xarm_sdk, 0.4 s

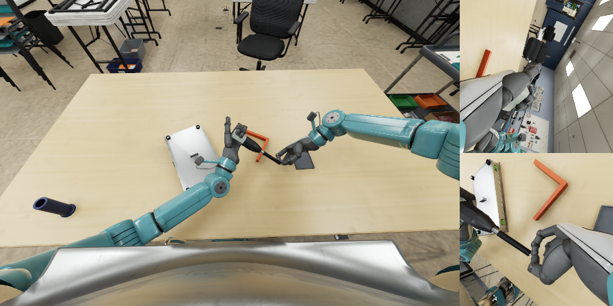R 395 -194 854, -74 64 -21, 46 25 -85, 0, tips 18 39 106, 23 48 106, 7 44 67. L 485 -62 991, 36 -51 78, -87 13 49, 0, tips 66 -94 80, 22 -38 74, 5 -35 72. Base. Head -1 58. Camera 132 -2 1365, 53 -1 -85, -2 -100 0
right.set_servo_cartesian([395.2, -194.1, 853.9, -103.7, -28.7, 56.0])
right.set_gripper_position(0)
right.move_thumb(17.5, 38.6, 105.9)
right.move_index(23.1, 47.9, 105.9)
right.move_middle(6.7, 44.1, 66.7)
left.set_servo_cartesian([485.0, -61.6, 990.8, 31.9, -23.1, 68.0])
left.set_gripper_position(0)
left.move_thumb(66.3, -94.4, 80.2)
left.move_index(21.5, -37.7, 74.0)
left.move_middle(4.7, -35.4, 71.5)
base.move(0.0, 0.0, 0.0)
head.move(-1.2, 57.7)

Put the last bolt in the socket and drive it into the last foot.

right.set_servo_cartesian([395.4, -193.1, 854.4, -103.8, -28.8, 56.0])
right.move_thumb(19.0, 48.7, 101.0)
right.move_index(21.2, 42.3, 102.0)
right.move_middle(6.7, 44.6, 64.0)
left.set_servo_cartesian([484.5, -62.5, 991.3, 32.0, -22.9, 67.9])
left.move_thumb(64.5, -95.5, 80.2)
left.move_index(22.4, -40.2, 68.3)
left.move_middle(5.0, -38.2, 65.0)
